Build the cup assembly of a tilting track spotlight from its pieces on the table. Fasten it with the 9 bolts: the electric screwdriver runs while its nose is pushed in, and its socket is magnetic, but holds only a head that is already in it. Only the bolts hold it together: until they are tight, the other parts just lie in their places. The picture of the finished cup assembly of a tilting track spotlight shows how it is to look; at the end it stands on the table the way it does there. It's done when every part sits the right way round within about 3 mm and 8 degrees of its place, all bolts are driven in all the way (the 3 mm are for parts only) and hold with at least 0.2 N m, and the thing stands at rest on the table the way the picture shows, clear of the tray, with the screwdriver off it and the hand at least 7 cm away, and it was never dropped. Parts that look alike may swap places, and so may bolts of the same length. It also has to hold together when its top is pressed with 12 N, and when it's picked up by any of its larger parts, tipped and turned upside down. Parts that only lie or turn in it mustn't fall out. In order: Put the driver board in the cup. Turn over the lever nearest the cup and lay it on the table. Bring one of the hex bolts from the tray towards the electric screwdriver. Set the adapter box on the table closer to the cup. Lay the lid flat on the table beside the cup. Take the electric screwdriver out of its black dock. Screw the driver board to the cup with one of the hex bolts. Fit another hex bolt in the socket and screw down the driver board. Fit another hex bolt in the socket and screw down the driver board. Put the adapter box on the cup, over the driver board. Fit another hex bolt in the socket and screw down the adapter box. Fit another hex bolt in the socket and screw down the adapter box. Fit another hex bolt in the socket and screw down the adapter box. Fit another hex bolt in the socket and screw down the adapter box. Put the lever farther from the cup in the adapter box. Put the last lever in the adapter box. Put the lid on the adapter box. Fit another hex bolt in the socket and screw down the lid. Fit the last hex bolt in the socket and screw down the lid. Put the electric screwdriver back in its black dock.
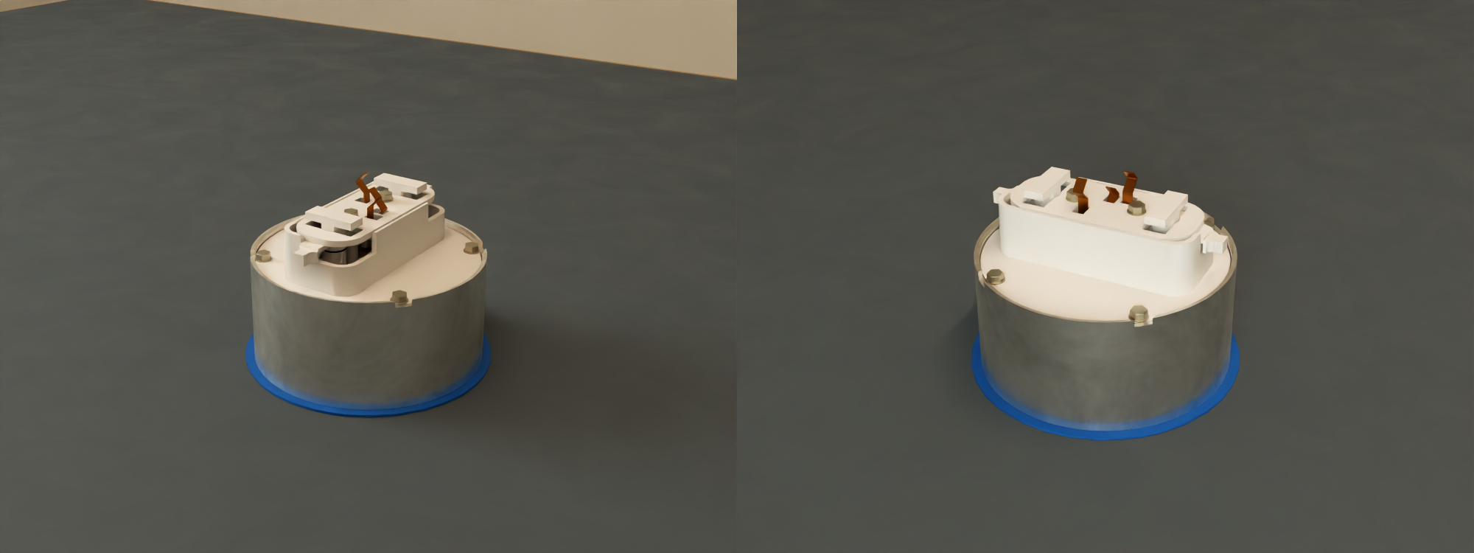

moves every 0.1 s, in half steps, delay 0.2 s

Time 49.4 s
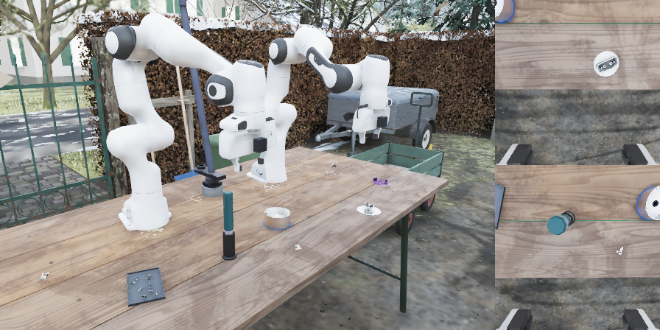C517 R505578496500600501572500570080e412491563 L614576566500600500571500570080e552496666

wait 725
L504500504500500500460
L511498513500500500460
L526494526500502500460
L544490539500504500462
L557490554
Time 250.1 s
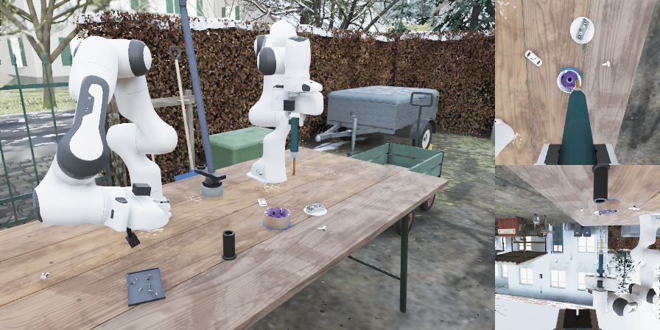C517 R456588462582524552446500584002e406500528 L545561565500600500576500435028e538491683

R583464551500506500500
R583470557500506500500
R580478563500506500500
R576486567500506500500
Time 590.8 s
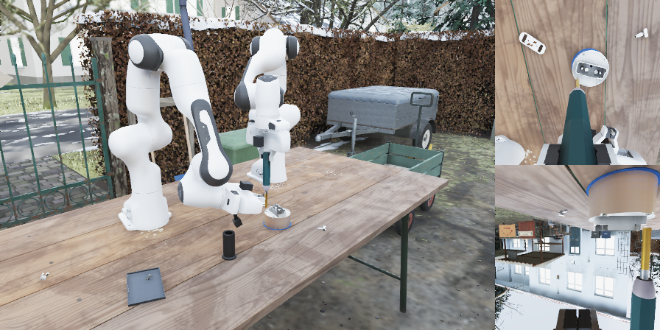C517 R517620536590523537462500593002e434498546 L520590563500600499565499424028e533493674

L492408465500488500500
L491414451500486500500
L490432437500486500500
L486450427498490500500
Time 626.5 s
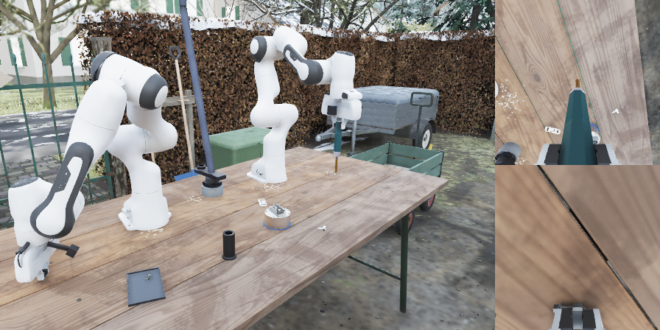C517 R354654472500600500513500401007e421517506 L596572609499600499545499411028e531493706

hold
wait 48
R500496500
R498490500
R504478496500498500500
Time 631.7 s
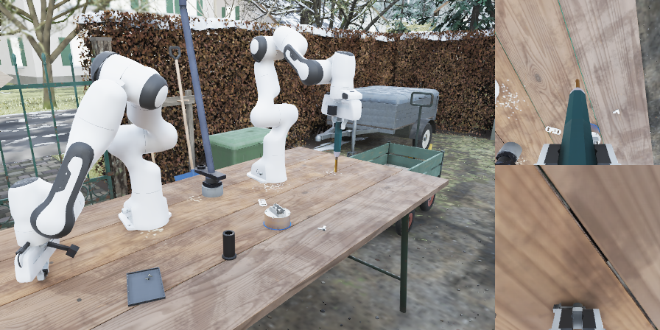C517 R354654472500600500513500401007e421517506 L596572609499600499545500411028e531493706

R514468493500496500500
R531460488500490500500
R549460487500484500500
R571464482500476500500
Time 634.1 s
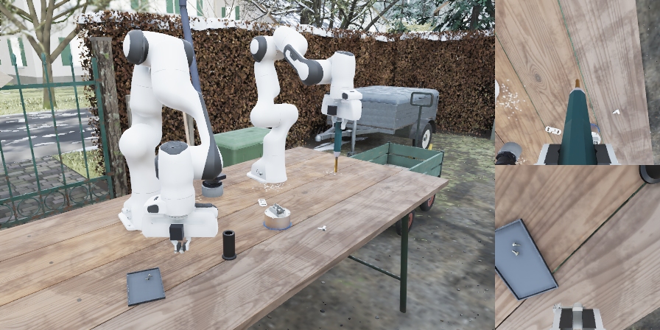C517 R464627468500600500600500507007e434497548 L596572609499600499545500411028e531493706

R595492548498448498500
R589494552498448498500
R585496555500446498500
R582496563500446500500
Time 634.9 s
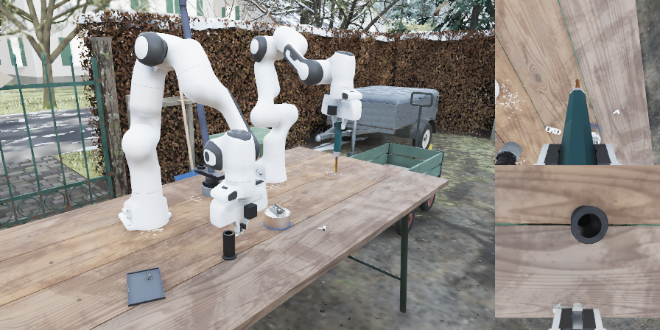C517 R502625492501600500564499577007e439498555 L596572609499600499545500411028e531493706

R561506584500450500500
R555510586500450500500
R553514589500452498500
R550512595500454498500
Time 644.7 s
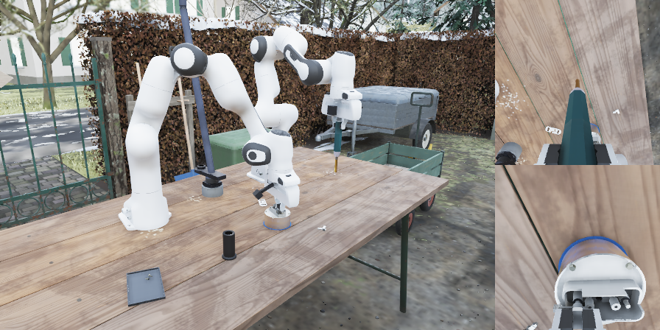C517 R534639555502600501459500591007e453506571 L596572609499600499545500411028e531493706

hold
R500502500
R500502500
hold
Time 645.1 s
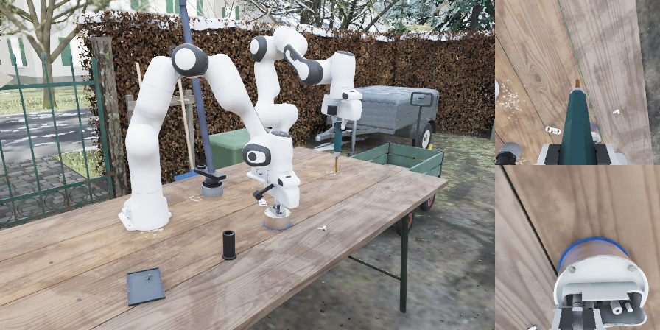C517 R534639555502600501459500591007e454506571 L596572609499600499545500411028e531493706

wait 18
R500502500500500500514
R500502500500500500506
hold
hold
hold
hold
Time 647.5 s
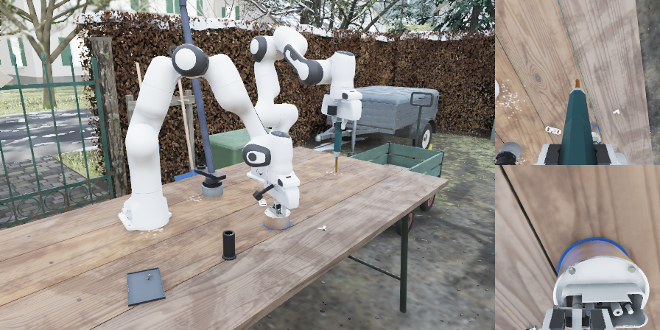C517 R534640555502600501459500591013e454506571 L596572609499600499545500411028e531493706

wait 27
R500498500
R500494500
R502488500
R510482499500498500500
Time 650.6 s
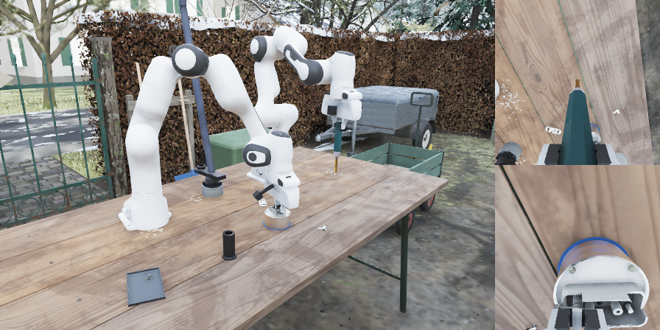C517 R534639555502600501459500591013e453506571 L596572609499600499545500411028e531493706

R520478497500496500504
R538476496500492502500
R554480495500488502500
R577492491498484500500
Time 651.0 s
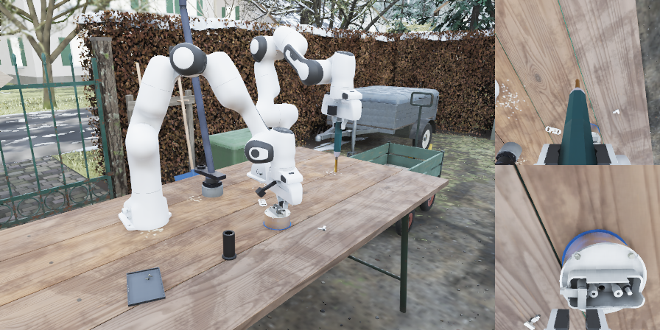C517 R538635555502600501456500590017e453506570 L596572609499600499545500411028e531493706

R593506486498480500500e556544505
R597514482500476500500
R595516480500470500500
R587522479500464500500
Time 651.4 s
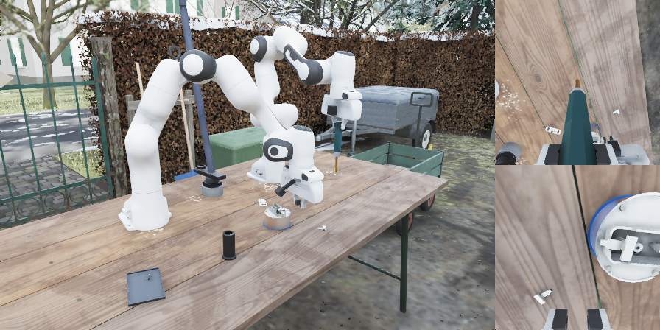C517 R557635552501600501443500582017e463514571 L596572609499600499545500411028e531493706

R577528485500458500500 L500500500
R555534483500456500500
R533538484500458498500
R513542489500466498500
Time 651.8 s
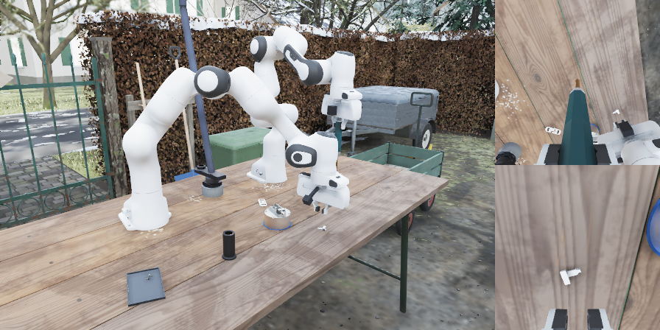C517 R573641548499600501421499561017e474527566 L596572609499600499545499411028e531493706

R500540494500476498500
R496534498500488498500
R498528498
R498516500
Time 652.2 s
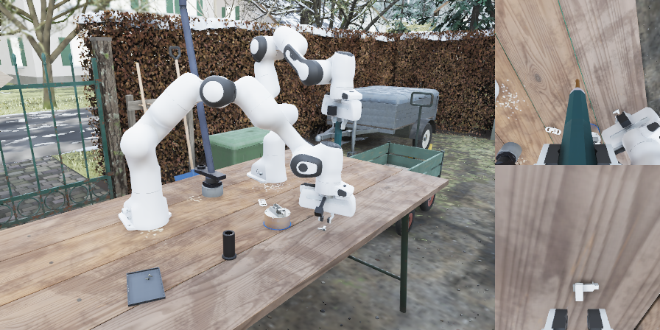C517 R574649547499600500411499545017e478532564 L596572609499600499545500411028e531493706

hold
hold
hold
hold
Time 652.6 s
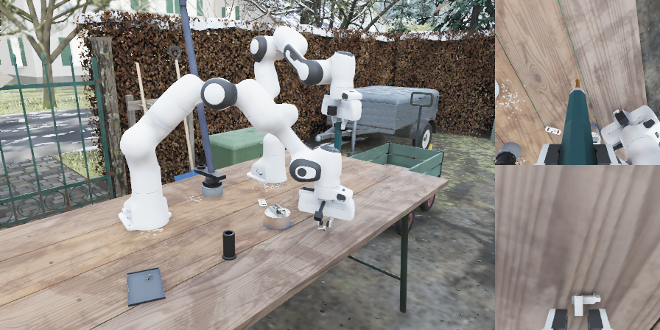C517 R574651547500600500411500546017e478533564 L596572609499600499545500411028e531493706

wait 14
R500502502
R500506502
R498508504
R498510502500498500500
R500510500
R500508498
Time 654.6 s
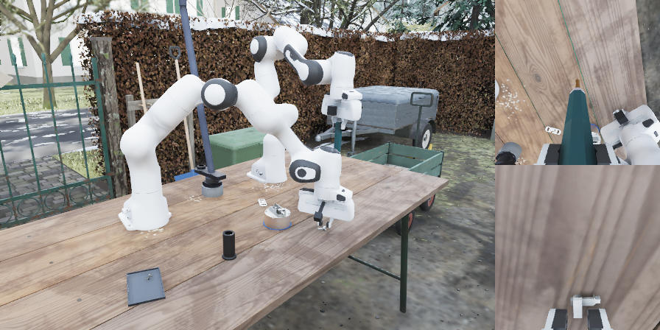C517 R574652547500600500411500545017e479534564 L596572609499600499545500411028e531493706

R500504500
Re502502508
R500502500500500500483
hold
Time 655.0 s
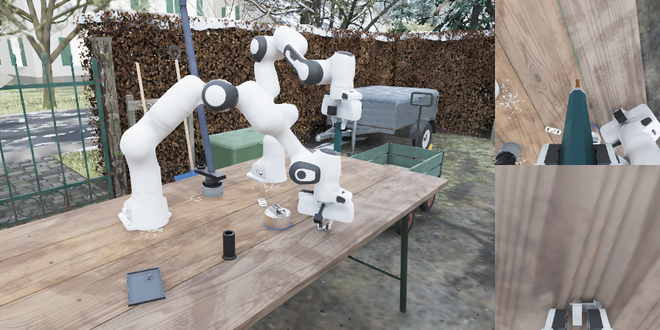C517 R574654547500600500411500545017e479534564 L596572609499600499545500411028e531493706

hold
hold
hold
hold
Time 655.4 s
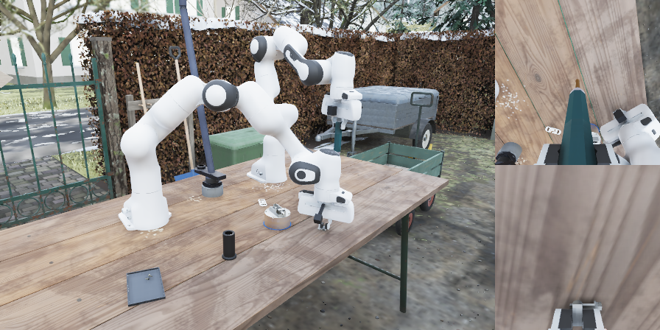C517 R574654547500600500411500545007e479535564 L596572609499600499545500411028e531493706

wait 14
R500498500
R500494500
R500484502
R498470504500502500500
R492456505500504500500
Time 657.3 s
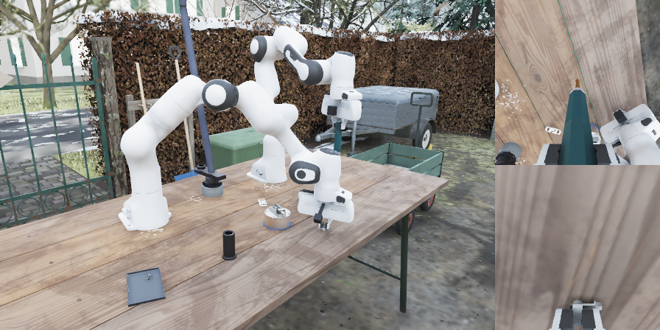C517 R573652547500600500411500545007e479534565 L596572609499600499545500411028e531493706

R477442511500508502500
R463434518500514502500
R451428523500518500500
R438432524500522500500
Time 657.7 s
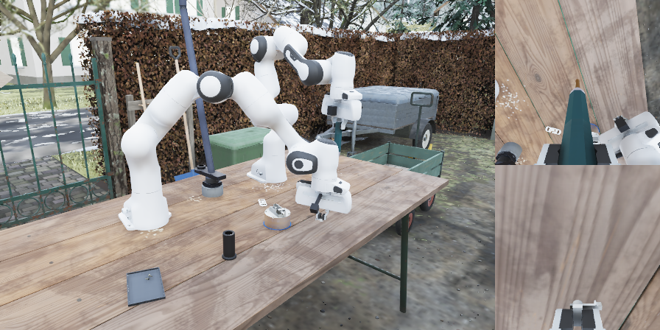C517 R569641549500600501414500551007e472524566 L596572609499600499545500411028e531493706

R430436528500526502500
R422448533500530502500
R418462531500532502500
R416480531500532502500
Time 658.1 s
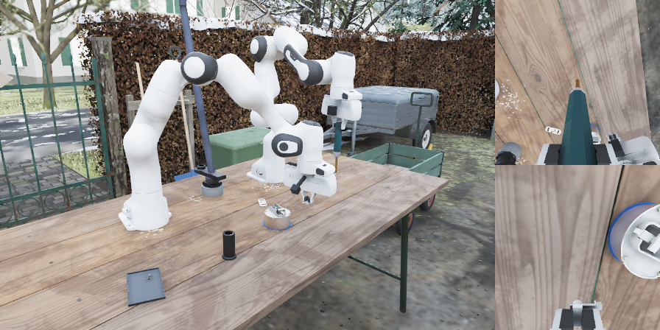C517 R554627555501600500425501566007e458509569 L596572609499600499545500411028e531493706

R418500533502532502500
R424516535502530502500
R434530532500524502500
R446536525500518502500
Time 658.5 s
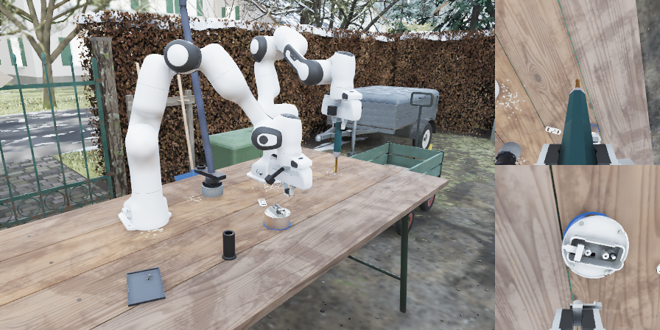C517 R537626562501600501443500582007e446501569 L596572609499600499545500411028e531493706

R463538518500512502500e505504516
R479534509500508500500
R492524505
R498514502
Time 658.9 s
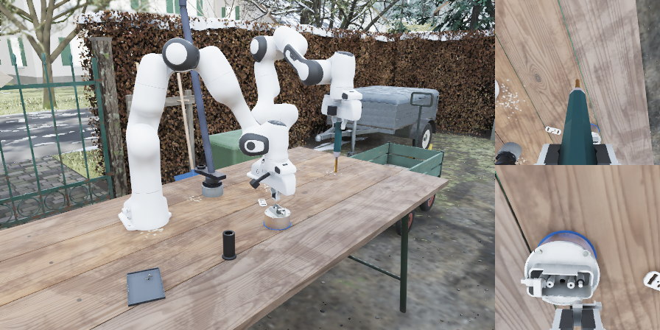C517 R529634566500600500452500588007e446502572 L596572609499600499545500411028e531493706

hold
hold
hold
hold
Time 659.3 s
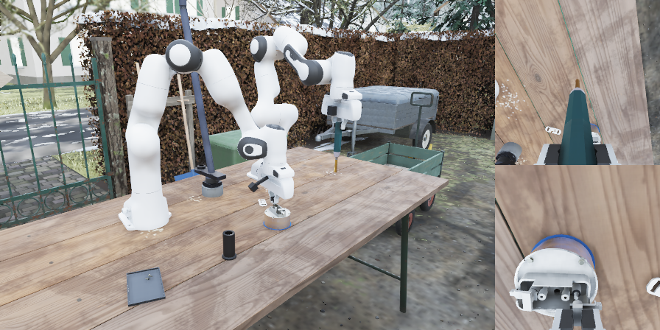C517 R528635566501600500452500588007e447502572 L596572609499600499545500411028e531493706

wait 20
R500504500
R502508498
R502510498
R500508500
R500506502
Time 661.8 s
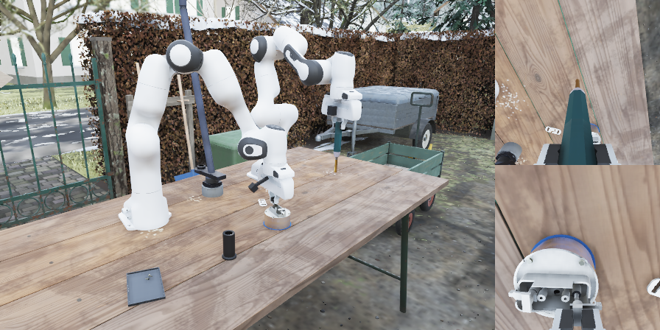C517 R529637566501600500452500588007e449503573 L596572609499600499545500411028e531493706

R500506500
hold
hold
R498504500
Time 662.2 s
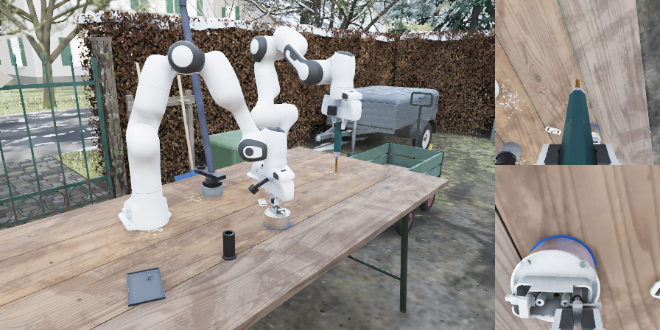C517 R529638566501600500452500588007e449503573 L596572609499600499545500411028e531493706

R498504500
R500504500
hold
hold
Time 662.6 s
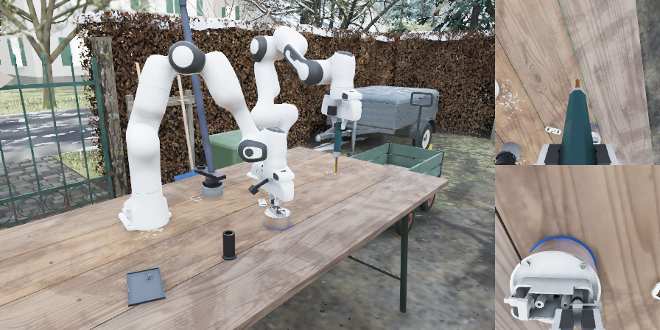C517 R529638566501600500452500588007e450504573 L596572609499600499545500411028e531493706

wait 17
R498502500
R500502502
R500504502
R500502500
R498502500
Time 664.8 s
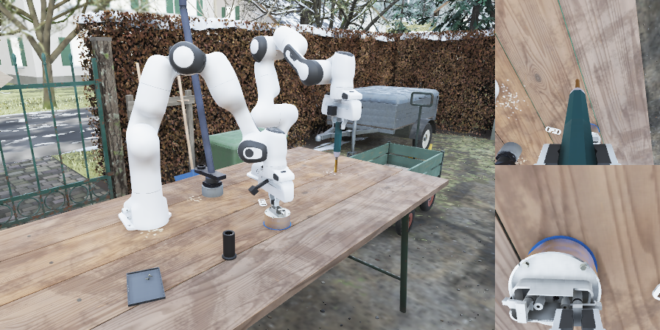C517 R529639566501600500452500588007e450504573 L596572609499600499545500411028e531493706

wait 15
R498500500500500502514
R498500500500500502506
hold
hold
